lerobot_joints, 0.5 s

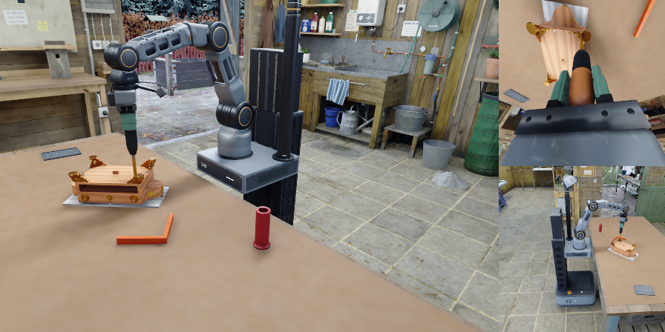R joints -8 17 88 0 75 -147, 517 60 277, -1 -1 -100, 43 90 -1, 34. Torso joints 423. Base. Camera 903 994 549, -63 -67 -39, -74 68 3
{"j1.pos": -7.5, "j2.pos": 17.1, "j3.pos": 87.8, "j4.pos": 0.1, "j5.pos": 75.2, "j6.pos": -146.7, "grip.pos": 36, "t1.pos": 423.3, "forward.pos": 0.0, "left.pos": 0.0, "turn_left.pos": 0.0}

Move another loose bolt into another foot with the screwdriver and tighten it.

{"j1.pos": -7.5, "j2.pos": 16.8, "j3.pos": 86.9, "j4.pos": 0.0, "j5.pos": 76.3, "j6.pos": -147.3, "grip.pos": 21, "t1.pos": 423.5, "forward.pos": 0.1, "left.pos": 0.0, "turn_left.pos": 0.0}
